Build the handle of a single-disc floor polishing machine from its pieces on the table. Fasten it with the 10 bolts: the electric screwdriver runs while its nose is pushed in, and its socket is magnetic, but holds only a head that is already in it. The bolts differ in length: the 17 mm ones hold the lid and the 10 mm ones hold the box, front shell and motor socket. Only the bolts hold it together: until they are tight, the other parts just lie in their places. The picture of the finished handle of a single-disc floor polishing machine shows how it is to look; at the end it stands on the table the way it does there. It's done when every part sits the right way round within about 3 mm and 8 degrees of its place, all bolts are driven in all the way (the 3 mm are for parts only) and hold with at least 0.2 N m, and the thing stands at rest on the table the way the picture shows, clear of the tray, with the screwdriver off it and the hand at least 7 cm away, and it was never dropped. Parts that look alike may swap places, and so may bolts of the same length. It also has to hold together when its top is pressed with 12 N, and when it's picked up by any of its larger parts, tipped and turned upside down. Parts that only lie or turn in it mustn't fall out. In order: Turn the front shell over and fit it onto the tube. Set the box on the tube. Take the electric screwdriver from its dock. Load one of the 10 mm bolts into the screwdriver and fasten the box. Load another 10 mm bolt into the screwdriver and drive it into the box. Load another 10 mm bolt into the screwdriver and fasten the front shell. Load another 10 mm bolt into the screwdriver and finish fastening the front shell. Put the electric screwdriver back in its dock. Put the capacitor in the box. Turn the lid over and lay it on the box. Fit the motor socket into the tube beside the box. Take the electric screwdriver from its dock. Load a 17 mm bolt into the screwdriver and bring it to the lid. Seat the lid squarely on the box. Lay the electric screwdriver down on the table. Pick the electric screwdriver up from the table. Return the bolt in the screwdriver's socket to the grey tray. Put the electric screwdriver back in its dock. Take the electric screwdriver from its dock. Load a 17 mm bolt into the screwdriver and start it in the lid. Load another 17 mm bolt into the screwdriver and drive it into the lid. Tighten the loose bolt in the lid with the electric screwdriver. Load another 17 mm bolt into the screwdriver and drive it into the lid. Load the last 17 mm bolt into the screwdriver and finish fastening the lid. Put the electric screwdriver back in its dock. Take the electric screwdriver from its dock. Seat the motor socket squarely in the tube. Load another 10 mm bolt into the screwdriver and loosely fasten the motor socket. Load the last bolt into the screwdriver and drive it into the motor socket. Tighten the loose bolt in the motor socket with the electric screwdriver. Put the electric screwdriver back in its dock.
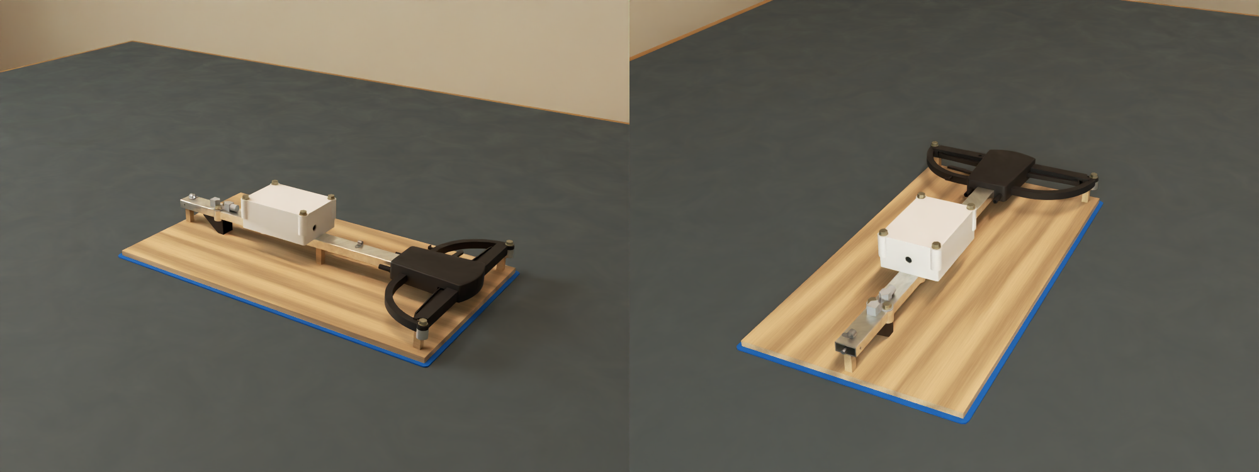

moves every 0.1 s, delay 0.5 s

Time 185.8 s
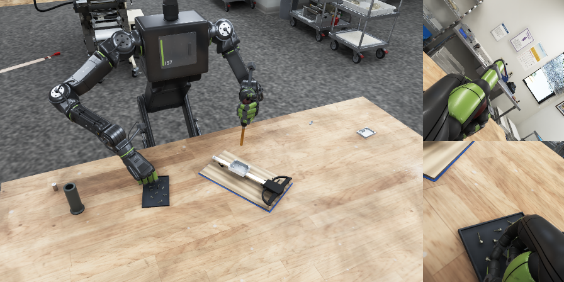C538 R444727476514598515573500432000t518540605i519553607m506545563r490543556l478542551e358671530 L518652483426490434433505574000t567405580i521459578m505464573r489465571l471453576e548702594

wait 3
Ri501495497
hold
R501496501 L499500500500500501500
R501493501 L496501497501500504500
R501488500501501499500 L491504492501501509500
R501484500503503498500 L487506486501501514500
R501482498506506496500 L483508482501501517500
R501483496510509493500 L481509481501502519500
R501485494513512491500 L480509480501503520500
R501487493516513490500 L481509480501503520500
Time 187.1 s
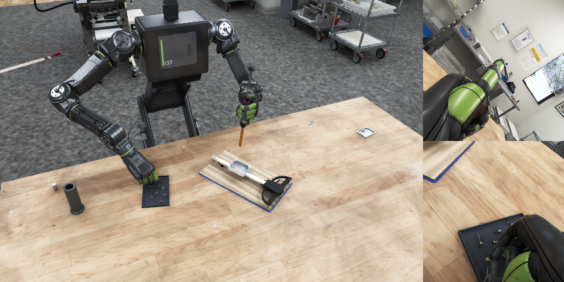C538 R444725476515598516573500432000t518540605i519553607m506545563r490543556l478542551e358670529 L517652482426487434433501574000t567405580i521459578m505464573r489465571l471453576e544704593

R501488492517513491500 L481510481501504519500
R501488492517513491500 L481510481501504519500e485496488
R501488493518513492500 L481509481501505519500
R501488494519512492500 L480509481500506518500
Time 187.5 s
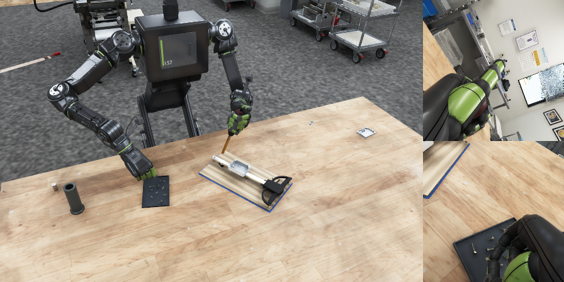C538 R445719475524594525566503425000t518540605i519553607m506545563r490543556l478542551e358669529 L509656474430469436437483576000t567405580i521459578m505464573r489465571l471453576e529707587

R501488494519511492500 L479508481500507518500
R502488494520511493500e508499493 L479507480499507518500
R503489495520510494500 L479507481499507518500
R504489495518508495500 L482508482499507517500
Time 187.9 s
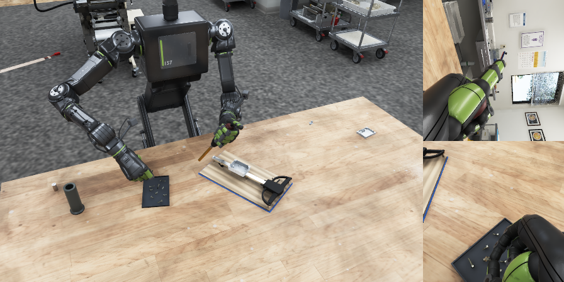C538 R446713472543581540551515415000t518540605i519553607m506545563r490543556l478542551e360670528 L501660465438450439450466579000t567405580i521459578m505464573r489465571l471453576e521706582

R506489495514506496500 L486506486499506513500
R508490496509504498500 L492503491500504509500e507479481
R509492497505502499500 L496501496500503505500
R507494499
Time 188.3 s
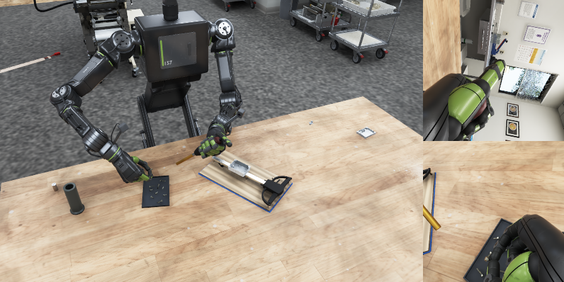C538 R447708469559561553539536415000t518540605i519553607m506545563r490543556l478542551e363670525 L492663456449433446469456584000t567405580i521459578m505464573r489465571l471453576e523699573

R505496500
hold
hold
hold
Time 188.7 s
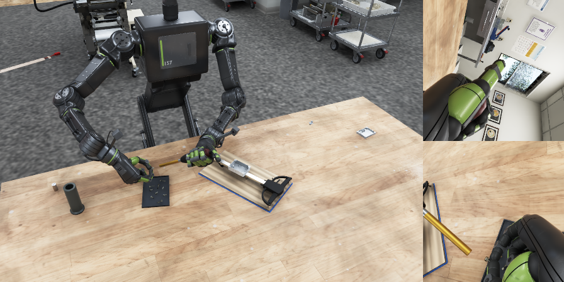C538 R450704466566547558534550421000t518540605i519553607m506545563r490543556l478542551e368670522 L487666450458423452485453587000t567405580i521459578m505464573r489465571l471453576e526691566

L500498501
hold
hold
hold
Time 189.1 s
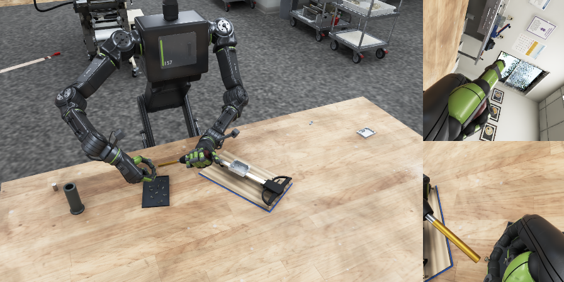C538 R451703466566547558534550421000t518540605i519553607m506545563r490543556l478542551e368670522 L487666450457424452485453587000t567405580i521459578m505464573r489465571l471453576e527690566

hold
hold
hold
hold
hold
hold
hold
Ri501495496
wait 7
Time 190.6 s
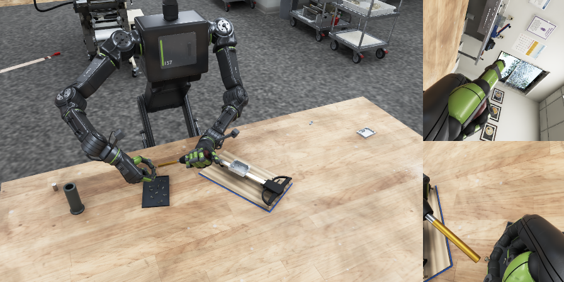C538 R451703466566547558534550421000t518540605i519553607m506545563r490543556l478542551e368670522 L487666450457424452485453587000t567405580i521459578m505464573r489465571l471453576e526690566

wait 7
R500498502497502501500
R500498503494504502500t500504498
R500499505489508503500 Li500501496
R500499507483512504500
R501498508480514505500
R501497508479514505500 Lm500499495
R502497507479513505500
R502498505479512505500
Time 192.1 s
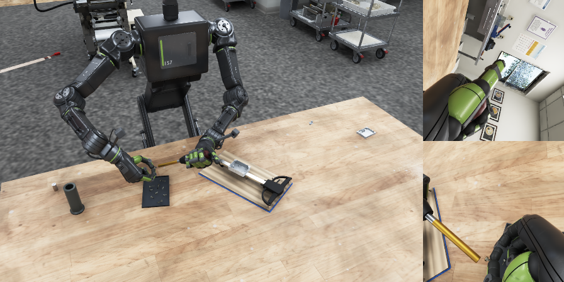C538 R451703466568554550528544415000t518540605i519553607m506545563r490543556l478542551e364669524 L487666450457424452485453587000t567405580i521459578m505464573r489465571l471453576e526690566

R501499504479512506500 Lr500499496
R500499503478512506500
R501498502478513506500
R501498502478513507500
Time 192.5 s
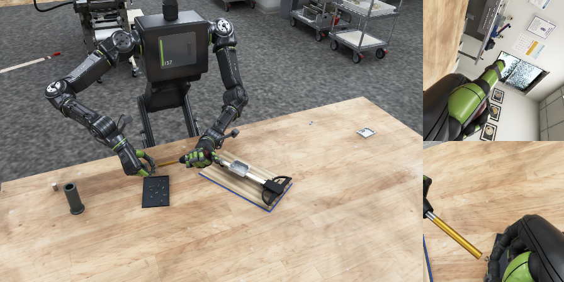C538 R451703468570569517507517402000t518540605i519552607m506545563r490543556l478542551e355665531 L487666450457424452485453587000t567405580i521460578m505464573r489466571l471453576e527690566

R501498502478513507500
R501499501478513507500
R501499501481511505500e515525507
R500499501486508504500
